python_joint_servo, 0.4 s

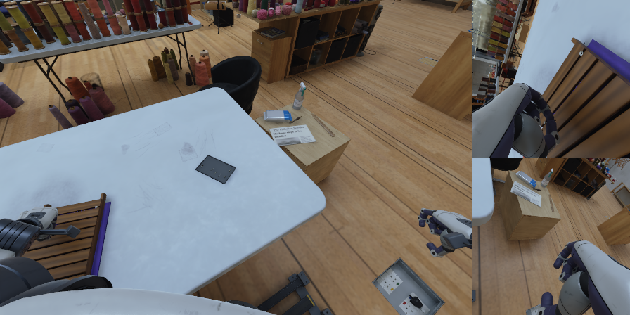R joints -26 53 23 118 50 -62 11, 420 -448 129, 0 0 -100, 100 0 0, 26, tips 16 18 107, 16 76 107, 6 44 75, -10 40 66, -21 39 59. L joints -54 37 40 114 15 -51 22, 229 637 59, -19 38 -90, -89 -45 0, 0, tips 18 -41 106, 19 -53 107, 7 -45 63, -10 -43 56, -22 -42 51. Torso joints 736. Base. Head 12 49. Camera 126 16 684, 64 14 -76, 21 -98 0
right.servo_j([-0.453, 0.922, 0.396, 2.060, 0.876, -1.079, 0.197])
right.gripper.move(0.026)
right.move_thumb(0.016, 0.018, 0.107)
right.move_index(0.016, 0.076, 0.107)
right.move_middle(0.006, 0.044, 0.075)
right.move_ring(-0.010, 0.040, 0.066)
right.move_little(-0.021, 0.039, 0.059)
left.servo_j([-0.943, 0.645, 0.692, 1.982, 0.268, -0.894, 0.379])
left.gripper.move(0.000)
left.move_thumb(0.018, -0.041, 0.106)
left.move_index(0.019, -0.053, 0.107)
left.move_middle(0.007, -0.045, 0.063)
left.move_ring(-0.010, -0.043, 0.056)
left.move_little(-0.022, -0.042, 0.051)
torso.move(0.736)
base.move(0.000, 0.000, 0.000)
head.move(0.211, 0.862)

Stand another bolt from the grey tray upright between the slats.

right.servo_j([-0.452, 0.924, 0.396, 2.061, 0.877, -1.081, 0.199])
right.move_thumb(0.017, 0.018, 0.107)
right.move_middle(0.006, 0.044, 0.074)
right.move_ring(-0.010, 0.041, 0.066)
right.move_little(-0.021, 0.040, 0.060)
left.servo_j([-0.932, 0.608, 0.723, 1.968, 0.299, -0.875, 0.285])
left.move_thumb(0.018, -0.045, 0.103)
left.move_index(0.020, -0.048, 0.103)
left.move_little(-0.021, -0.042, 0.051)
head.move(0.209, 0.862)
